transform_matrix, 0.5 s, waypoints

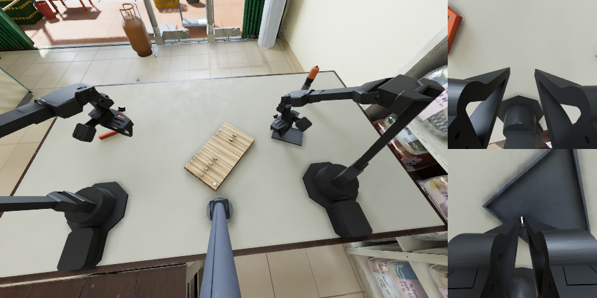R 323 -337 16, -21 -13 -97, 54 -84 0, 6. L 302 342 149, 1 0 -100, -48 -88 -1, 34. Head -6 60. Camera -94 -7 652, 50 -5 -87, -10 -100 0
right matrix: 0.816 0.540 -0.206 0.323 0.524 -0.842 -0.130 -0.337 -0.243 -0.001 -0.970 0.016; gripper: 0.006
left matrix: 0.875 -0.483 0.010 0.302 -0.484 -0.875 0.003 0.342 0.008 -0.007 -1.000 0.149; gripper: 0.034
head: -0.099 1.047

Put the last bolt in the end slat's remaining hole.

right matrix: 0.545 0.829 -0.126 0.326 0.811 -0.559 -0.169 -0.336 -0.211 -0.010 -0.977 0.028; gripper: 0.002
left matrix: 0.874 -0.485 0.010 0.302 -0.485 -0.874 0.003 0.342 0.007 -0.007 -1.000 0.149; gripper: 0.033
